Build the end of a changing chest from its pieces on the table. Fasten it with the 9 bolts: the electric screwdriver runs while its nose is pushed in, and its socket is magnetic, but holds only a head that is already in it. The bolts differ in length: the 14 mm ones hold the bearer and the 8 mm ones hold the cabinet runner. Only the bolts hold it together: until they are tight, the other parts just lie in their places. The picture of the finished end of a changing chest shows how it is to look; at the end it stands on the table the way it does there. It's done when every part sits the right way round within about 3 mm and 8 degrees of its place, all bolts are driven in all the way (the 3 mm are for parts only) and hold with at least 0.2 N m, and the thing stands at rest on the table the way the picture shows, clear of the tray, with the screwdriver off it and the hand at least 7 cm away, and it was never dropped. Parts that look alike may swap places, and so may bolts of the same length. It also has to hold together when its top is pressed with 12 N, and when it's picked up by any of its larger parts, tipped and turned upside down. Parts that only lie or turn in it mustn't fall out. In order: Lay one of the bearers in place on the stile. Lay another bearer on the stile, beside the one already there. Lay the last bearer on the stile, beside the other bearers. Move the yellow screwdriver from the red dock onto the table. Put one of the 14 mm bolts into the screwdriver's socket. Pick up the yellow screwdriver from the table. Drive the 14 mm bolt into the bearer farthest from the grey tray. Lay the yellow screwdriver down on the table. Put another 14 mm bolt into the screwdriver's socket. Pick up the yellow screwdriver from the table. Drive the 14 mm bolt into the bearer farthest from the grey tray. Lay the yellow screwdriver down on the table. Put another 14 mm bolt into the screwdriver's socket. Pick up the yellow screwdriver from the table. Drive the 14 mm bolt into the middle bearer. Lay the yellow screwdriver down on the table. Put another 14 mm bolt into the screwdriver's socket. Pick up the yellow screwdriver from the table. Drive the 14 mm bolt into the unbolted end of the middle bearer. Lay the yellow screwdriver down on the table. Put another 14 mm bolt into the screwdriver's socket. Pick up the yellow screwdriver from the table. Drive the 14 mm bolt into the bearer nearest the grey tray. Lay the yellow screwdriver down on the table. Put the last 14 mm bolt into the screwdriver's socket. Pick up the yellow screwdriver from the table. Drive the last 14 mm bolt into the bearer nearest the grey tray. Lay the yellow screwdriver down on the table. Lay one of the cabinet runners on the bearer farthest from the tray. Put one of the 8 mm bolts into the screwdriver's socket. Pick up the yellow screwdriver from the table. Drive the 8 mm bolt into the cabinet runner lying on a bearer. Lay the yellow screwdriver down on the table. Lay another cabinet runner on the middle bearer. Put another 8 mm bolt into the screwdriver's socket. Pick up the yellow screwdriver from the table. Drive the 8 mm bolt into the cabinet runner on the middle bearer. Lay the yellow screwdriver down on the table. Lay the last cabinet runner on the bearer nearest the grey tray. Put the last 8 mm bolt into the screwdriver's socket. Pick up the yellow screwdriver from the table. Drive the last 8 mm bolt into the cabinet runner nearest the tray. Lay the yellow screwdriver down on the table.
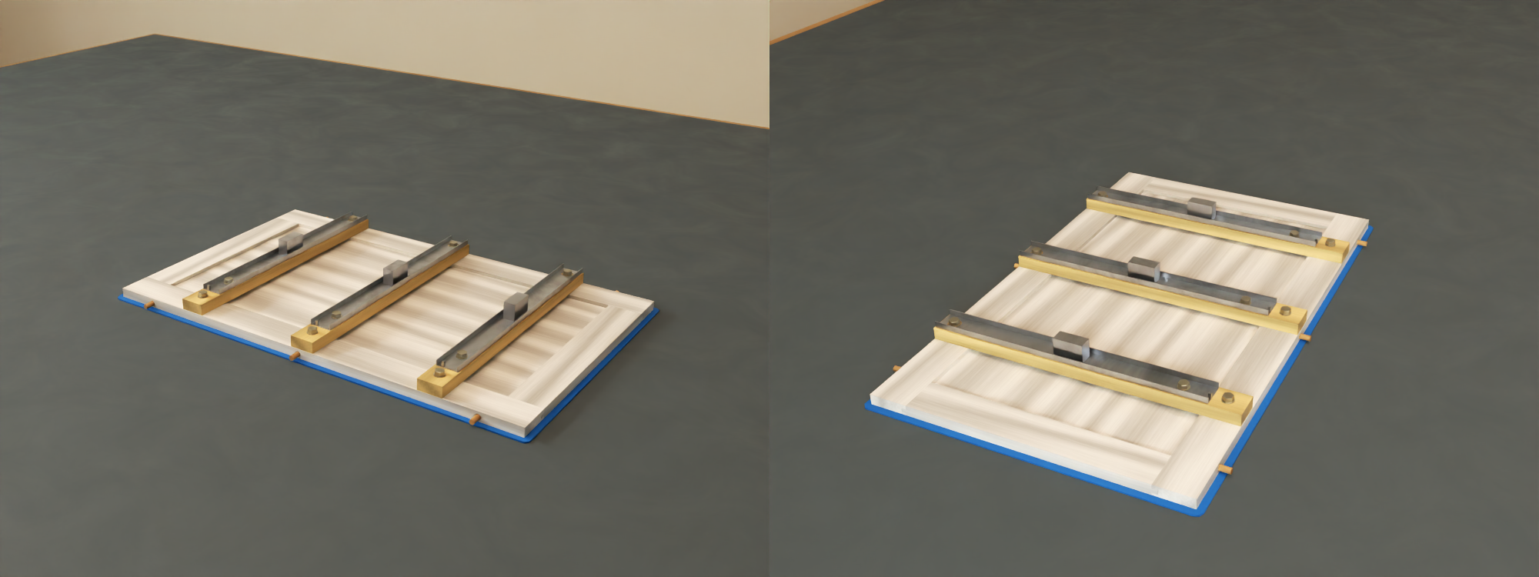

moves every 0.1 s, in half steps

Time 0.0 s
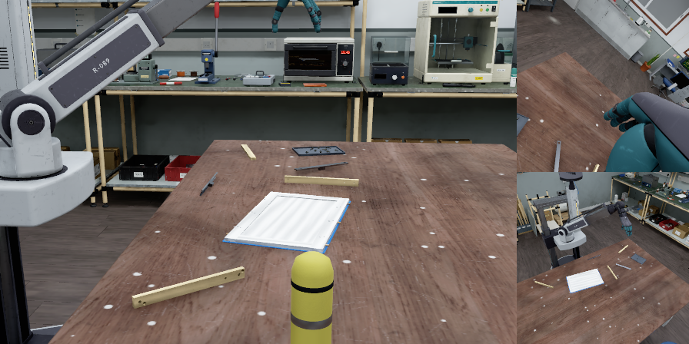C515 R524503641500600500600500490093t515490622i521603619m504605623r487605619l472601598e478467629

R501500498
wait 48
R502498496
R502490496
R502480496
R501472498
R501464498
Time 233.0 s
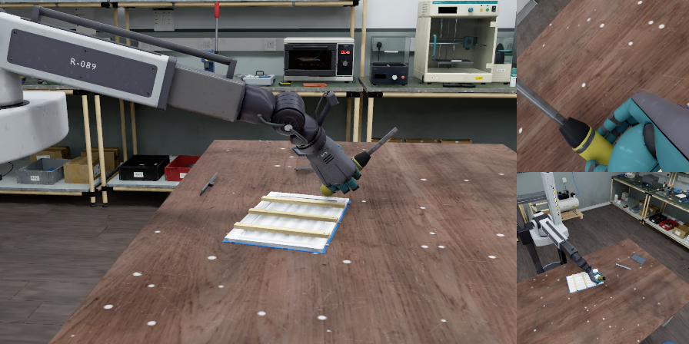C515 R547579553533544583556562445029t515526621i521569623m504570623r488570619l472566607e488536522

R475492548479474496500
R475494548479476494500
R475496550479474494500
R474496547479474494500
R473496545479474494500
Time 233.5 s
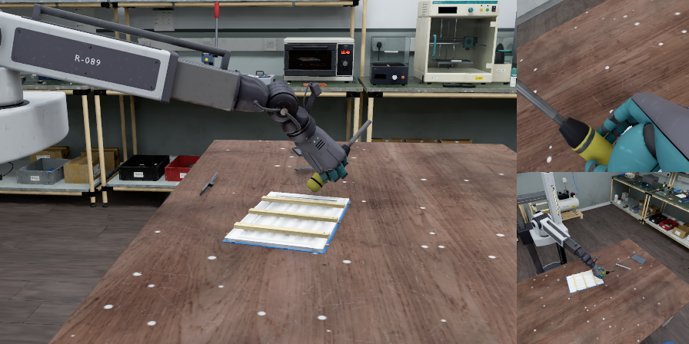C515 R540579565518558579570549448029t515526621i521569623m504570622r488570619l472566607e485533533

R474496543479474494500
R473498540480476494500
R472498542480476494500
R473498540479474494500
R473498540479474492500
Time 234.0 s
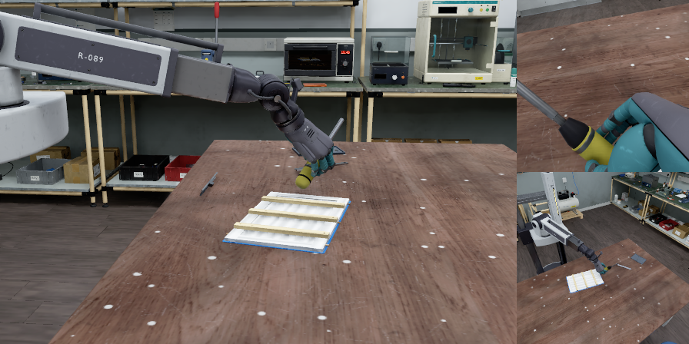C515 R532580577505573568584534458029t515526621i521569623m504570622r488570619l472566607e481530544

R472500537479474492500r500497500
R473500536480474494500
R470502536480474494500
R471504535479474492500r501496499
R472504533479474492500
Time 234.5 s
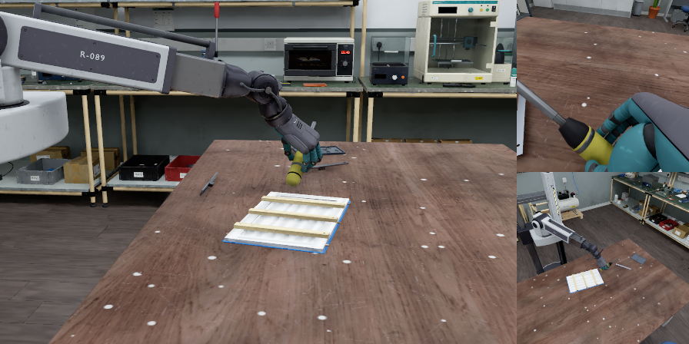C515 R523581587495586551595520476029t515526621i521569623m504570622r488569620l472566607e476529554

R472502533481474493500
R470500532481474493500r500497499
R470494532479474492500t502520493
R471484530479474492500
R472480528481474493500r500498500
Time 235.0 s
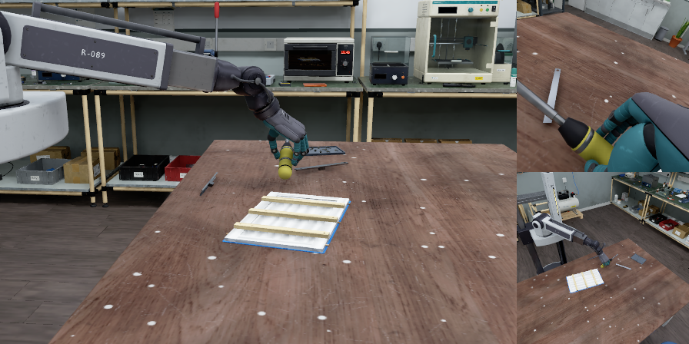C515 R515580596492595532599510497029t516525621i521569623m504570622r488569619l472566607e470527564

R472478528481474493500
R472486528479474492500
R472500528480474490500r500497499
R472514528480474490500
R471524526481476493500
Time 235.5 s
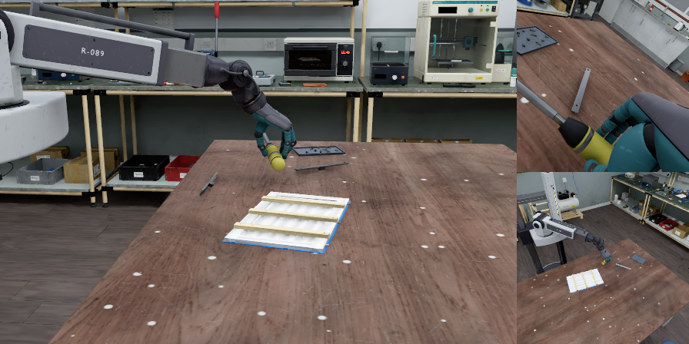C515 R508580602495599513598503517029t516526621i521569623m504570622r488569619l472566607e464525573

R471528526481476493500
R472528524482474491500r500498500
R480520517486480493500t501520493
R492510507
R500500500
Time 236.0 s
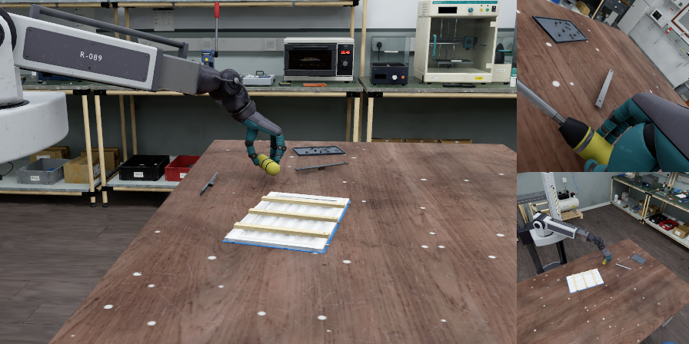C515 R502587607500600499594500534029t516526621i521569623m504570622r487569620l472566607e458530579

hold
Rt500520493r501497499
R501498498500500500500
R497506501496496498500
R493518505493492496500r500498500
R493520505495492497500
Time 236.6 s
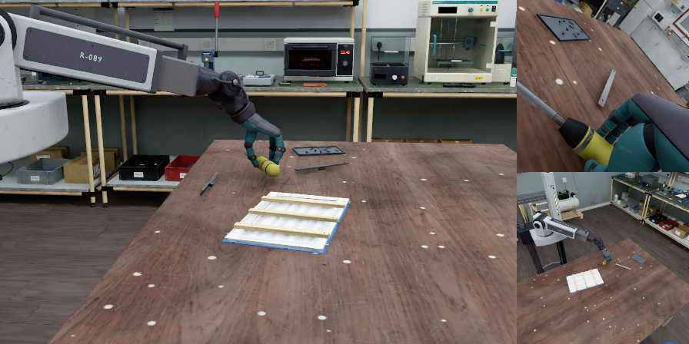C515 R501588607501600497593500536029t516526621i521569623m504570622r488569619l472566607e457532580

R496516503
R500508500m500495499r500497499
R501502498500500500500
hold
hold
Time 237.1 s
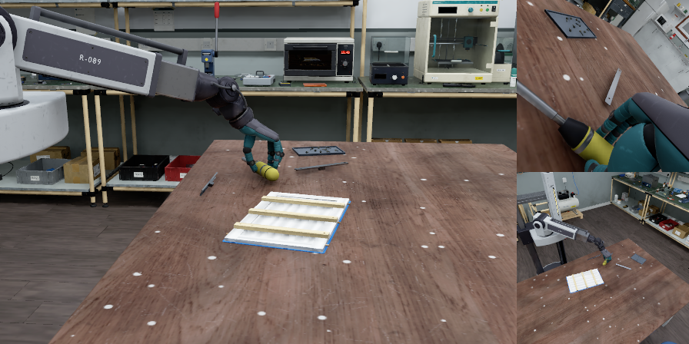C515 R501591608502600495592500538029t516526621i521569623m504570623r488569619l472566607e457534581

Rr500498500
hold
hold
Rr500497499
hold
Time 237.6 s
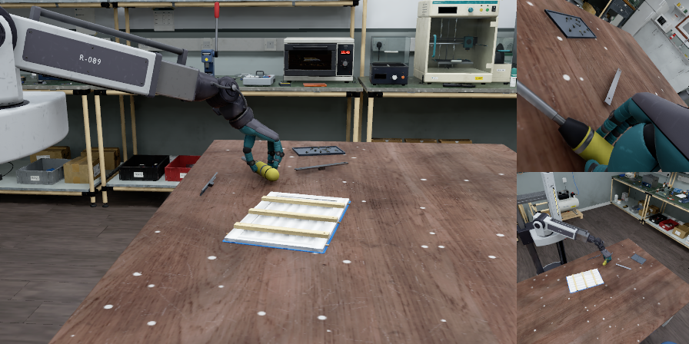C515 R501591608502600495592500538029t516526621i521569623m504570623r488569620l472566607e457534581

hold
hold
Rr500498500
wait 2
Rr501497499
hold
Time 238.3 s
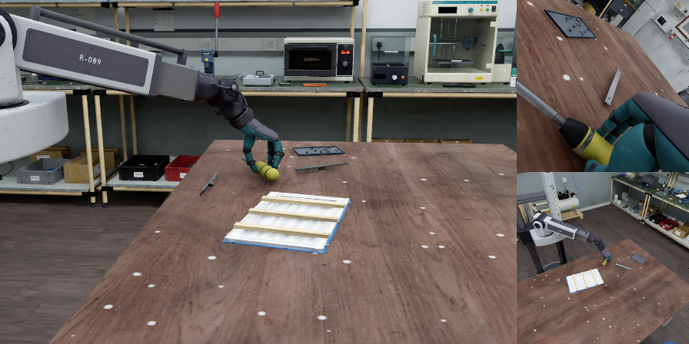C515 R501591608502600495592500538029t515526621i521569623m504570623r488569620l472566607e457534581

hold
Rr500498500
R501500498
R501504498500498500500
R501504498502496501500r500497499
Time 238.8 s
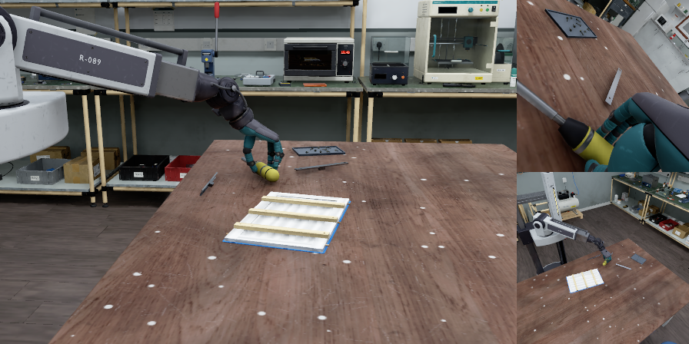C515 R501592608502600495592500539029t515526621i521569623m504570623r488569620l472566607e457535581

R501504498
R501504498
R503504499500498500500
Rr500498500
R501498498
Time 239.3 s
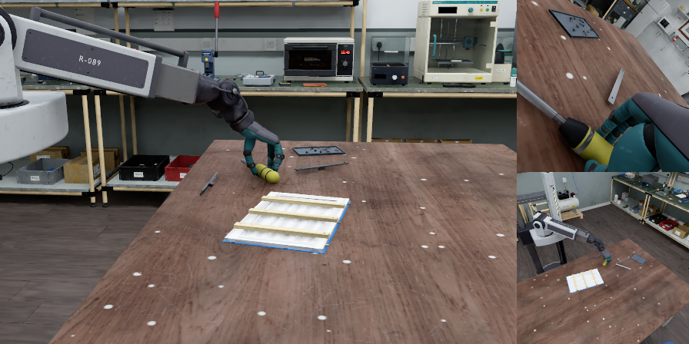C515 R501593608502600496591500541029t516526621i521569623m504570623r488569619l472566607e458536580

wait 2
Rr500497499
R501498498
hold
Rr500498500
R501500498t500511497i500492499m500497499r500499500
Rt500501500i500499500m500499500r500499500
Rt500499500i500501500m500501500r500501500l500501500
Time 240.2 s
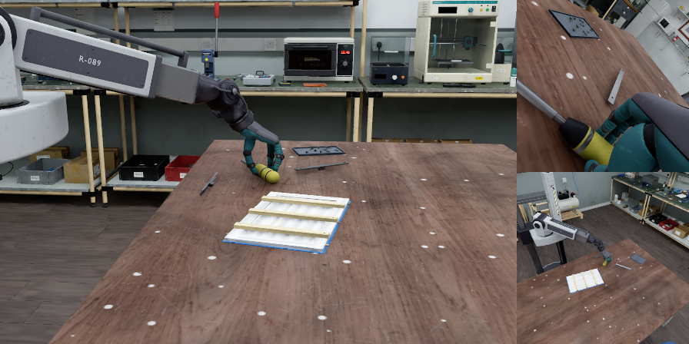C515 R501593608502600496591500541030t516525621i521570623m504570623r487569620l472566607e457536580

hold
Rt500500499i500501500m500501500r500502500l500502500
Rt500499500i500501500m500502500l500502500
Rt500496500i500504500m500504500r500504500l500505500
hold
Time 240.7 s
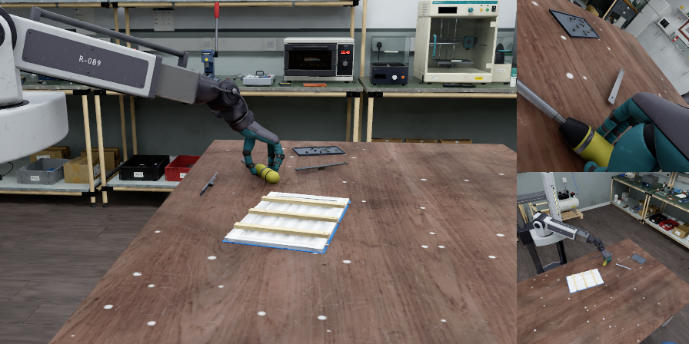C515 R501593608502600496591500541034t516523621i521572623m504572623r487571620l472568607e457536580

Ri500503500r500504500l500505500
Rt500499500l501503500
Rt500498501i500502500m500502500r500503500l500506500
Rt500495501i500505500m500505500r500506500l500508499
Rt500493501i500508500m500508500r500508500l500510498
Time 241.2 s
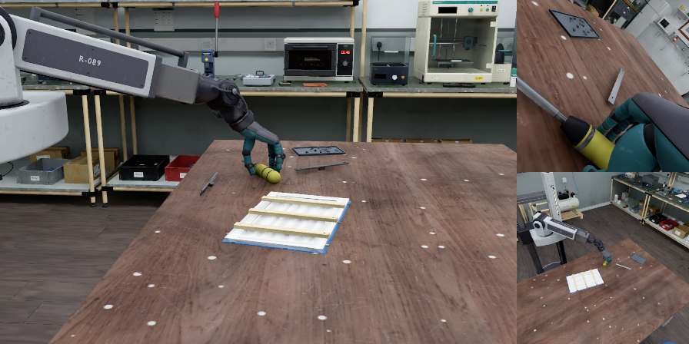C515 R501593608502600496591500541042t515519622i521576623m504576623r487576620l472576607e457536580

Rt500494500
hold
hold
R503496499
R501492498
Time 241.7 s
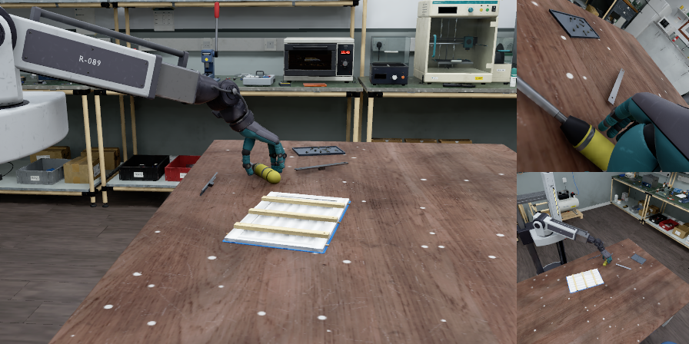C515 R501593608502600496591500541056t515512622i521583623m504583623r487583620l472584606e457536580

R501486498
R503476499502500501500
R504468500504500502500
R504464500505500503500
R504468500505500503500
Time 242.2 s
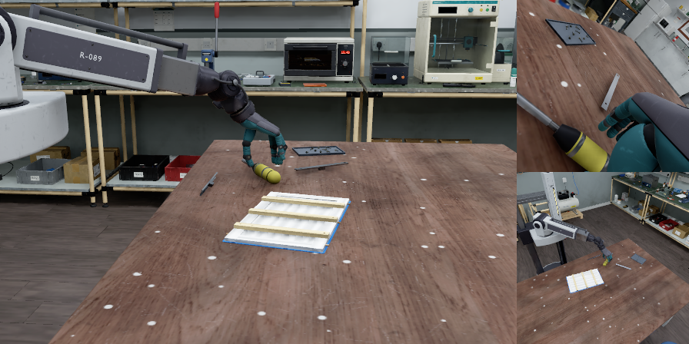C515 R501587609501600497591500541056t515512622i521583623m504583623r487583620l472584606e458530579

R505476498504500502500
R505486498504500502500
hold
R501498498
hold
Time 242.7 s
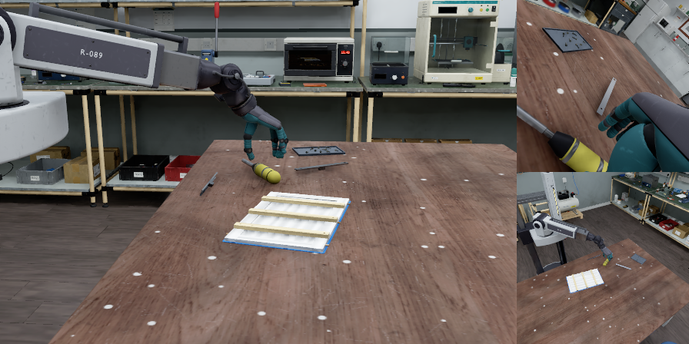C515 R501583609500600500591500541056t515512622i521583623m504583623r487583620l472584606e459527578

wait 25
R503498499
R503494499
R501486498
R501478498
R503472499
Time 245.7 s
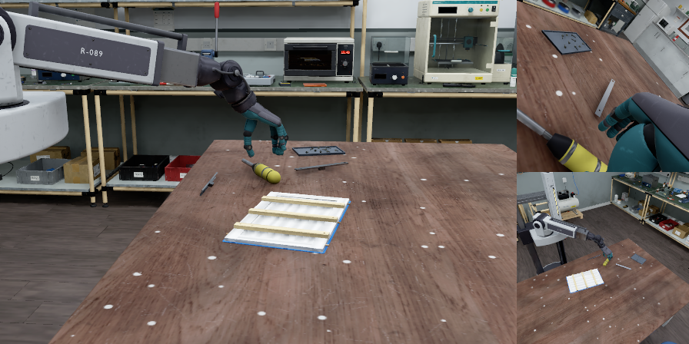C515 R501580609500600500591500540056t515512622i521583623m504583623r487583620l472584606e459525578

R503476499
R502482496
hold
hold
R503500499
hold
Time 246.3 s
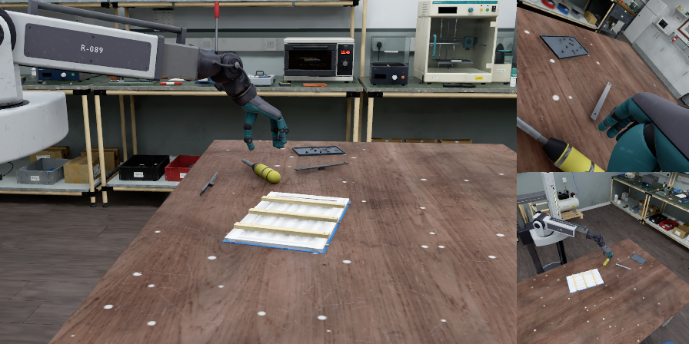C515 R502576609500600500591500540056t515512622i521583623m504583623r487583620l472584606e459522578

hold
B501502500
B507508500
B517518500
B526529500
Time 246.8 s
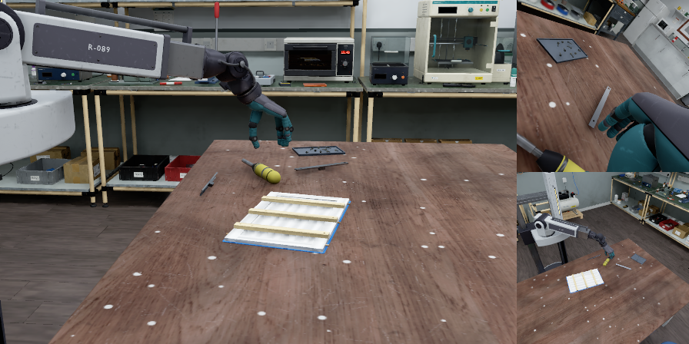C515 R507576613500600501591500540056t515512622i521583623m504583623r487583620l472584606e463522582

B533538500
B538543500
B540545501
B539545501
B535541500
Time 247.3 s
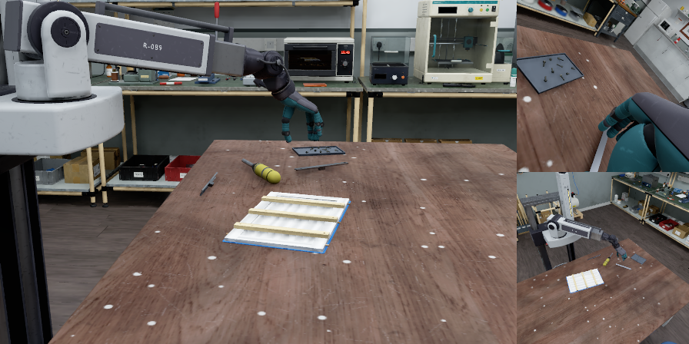C515 R529576635500600500591500541056t515512622i521583623m504583623r487583620l472584606e484522602

B530534500
B522525500
B512514500
hold
hold
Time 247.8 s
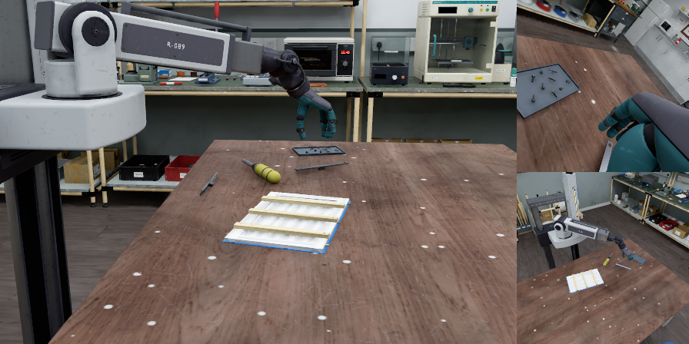C515 R538576643500600500591500541056t515512622i521583623m504583623r487583620l472584606e495522612

hold
hold
hold
hold
hold
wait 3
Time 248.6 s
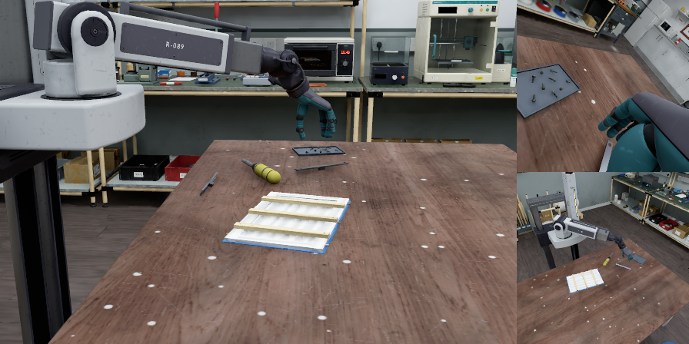C515 R537576643500600500591500541056t515512622i521583623m504583623r487583620l472584606e495522612

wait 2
Rt500496500i499505499m500492498r500497499
Rt499488501i497512498m501480492r500484497l501490501
Rt500482500i496517496m501465479r501464483l504471497
Rt500482500i496516496m502463473r503457471l507455481
Rm499473473r504465464l508460467
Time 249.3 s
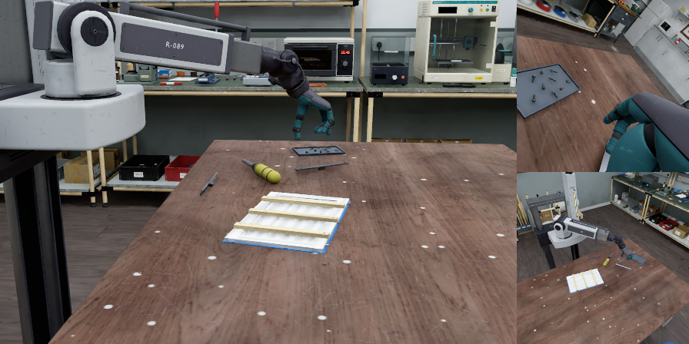C515 R537576643500600500591500541063t515496623i519598620m505550605r488550606l476557603e495522612

Rm500488485r503483478l505477472
Rm501495492r501495491l503492482
Ri499500500m501499496r500499497l502498495
Rr500498494l502499495
hold
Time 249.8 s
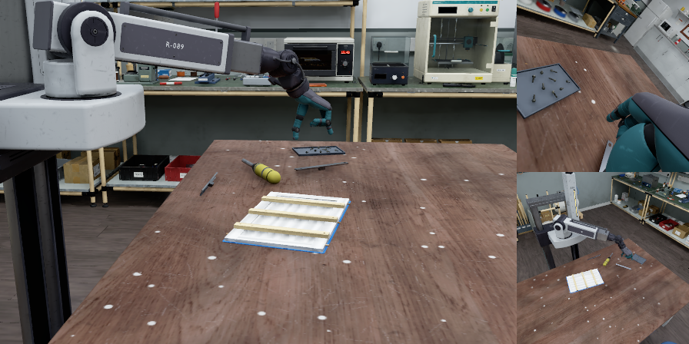C515 R537576643500600500591500541065t515490622i516604618m506537588r491533582l482533574e495522612

R503500499t500502500i500498501
R504500505500494500500t500505500i500495502
R508502511498488499500t500509499i500492502
R514502521499480497500t500510500i500491503
R519504528500474496500t500509499i500491501
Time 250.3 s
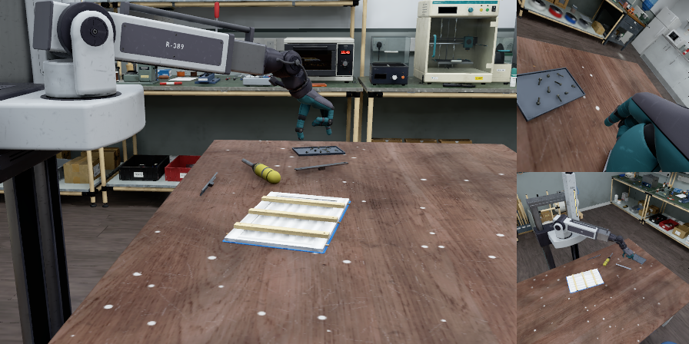C515 R539577646501600499586499551051t515500622i515595621m506537587r491531579l482532570e497522613

R521506533500468496500t500510494i500491496
R520506535499466497500t500511488i500491491
R522504536499466497500t500509487i500490486
R522504536500466496500t501509489i501490487
R522504536503466495500t501509493i501490492
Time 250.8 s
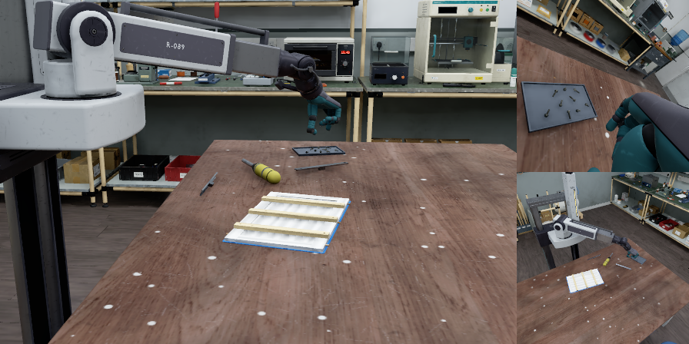C515 R545578655505600499569498572030t516514609i516580609m506537587r491531579l482532570e506524618

R520504535502466496500t501510495i501490496
R521504533502468496500t501510497i501491499
R521504533502468496500t501511498i501490499
R523506534502466496500t501511499i502490499
R523506534503466495500t500499500i500499500m500499499
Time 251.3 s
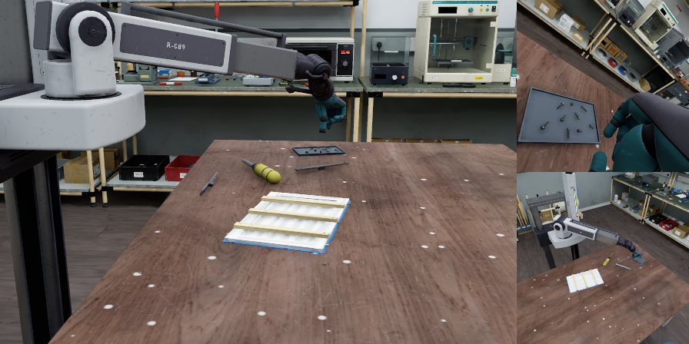C515 R550580665509600501543495590007t517529604i518566605m506537587r491531579l482532570e517526623

R521506533503466495500t500500499i500498499m500498496r500499496l501499498
R521504533502466496500t500503498i500496497l501499496
R521504533502466496500i501494497m500498496r500499496l502499496
R521504533504468497500t501505498i501494498m500498496r500499496l502499496
R523506534504468497500t501505499i501495499m500498496r500499496l502500496
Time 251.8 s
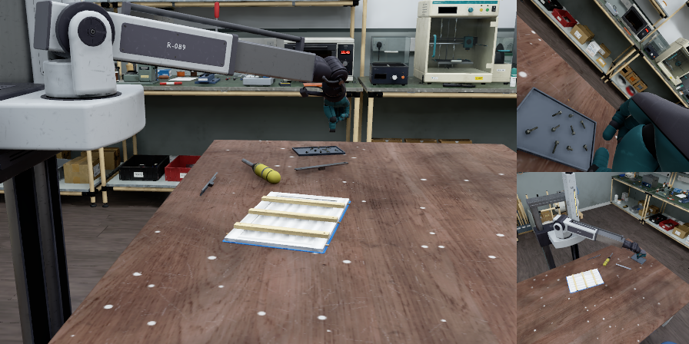C515 R556581676512599507510492599000t518534602i519559602m506534581r491530574l483531565e530529629

R523506534504468497500m501499496r500499496l501499496
R522504531504468497500t500504500i500497500m501499496r500499496l501499496
R518504527504472497500t499498503i499504503m500501505r500501503l499500503
R513504518504480497500r500501503l499501505
R508502511503488499500
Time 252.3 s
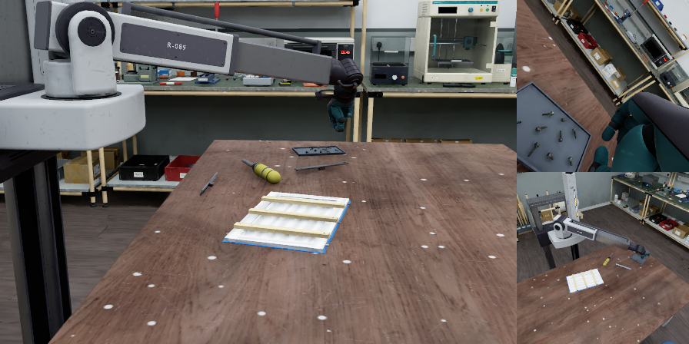C515 R560583683512599512487490599000t518536603i519560604m507533582r491530574l483530564e541531636

R505500503m500501503r500501503
Rt500499500m500501502r500501503l500501502
R501500498500500500500m500501502l500501502
Rm500502501l500501504
hold
R501498498m500501501
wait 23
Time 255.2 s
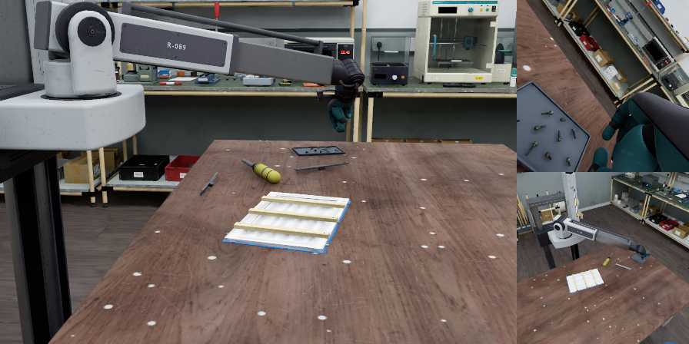C515 R561583684512599512484490598000t518534604i519561605m507536587r491532579l482532570e543531637

R501494498
R501488498
R501478498
R501472498
R501474498
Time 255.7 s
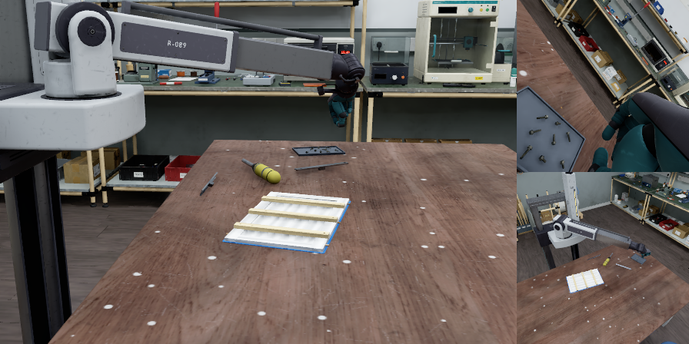C515 R561578684512599512484490598000t518534604i519561605m507536587r491532579l482532570e543528637

R501480498
R501488498
hold
hold
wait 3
B499502500
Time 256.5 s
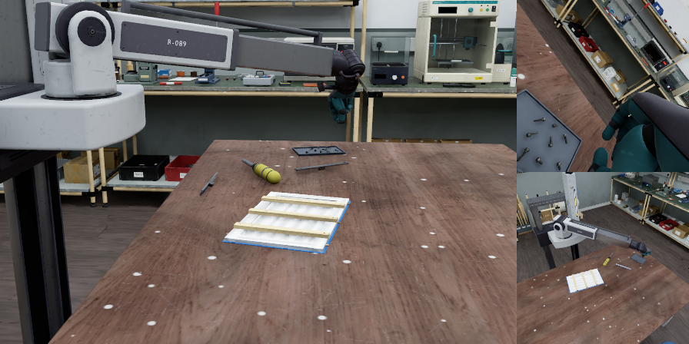C515 R561576684512599512484490598000t518534604i519561605m507536587r491532579l482532570e543526637

B497506500
B494510500
B492514500
B489518500
B487522500
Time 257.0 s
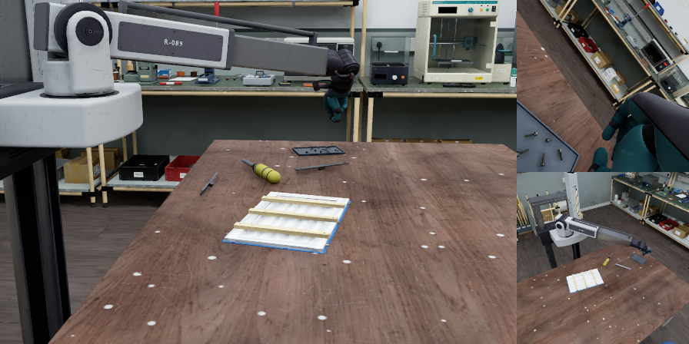C515 R557576692512599512484490598000t518534604i519561605m507536587r491532579l482532570e540526643

B485526500
B483529500
B481533500
B479536500
B477539500
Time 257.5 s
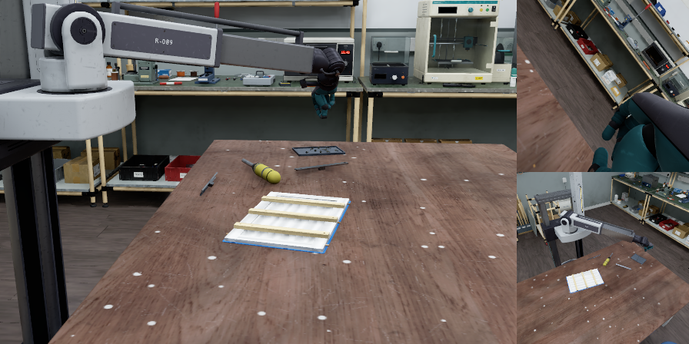C515 R550576708512599512484490598000t518534604i519561605m507536587r491532579l482532570e532526660

B476541500
B475543500
B474544500
B473547500
B472548500
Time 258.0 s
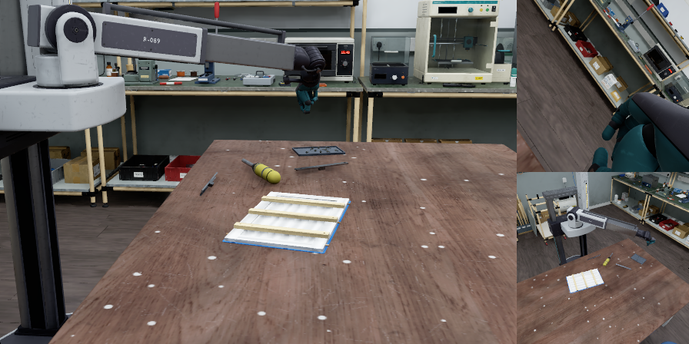C515 R538576735512599512484490598000t518534604i519561605m507536587r491532579l482532570e521526685

B472548500
B471548500
B471549500
B472549500
B473547500
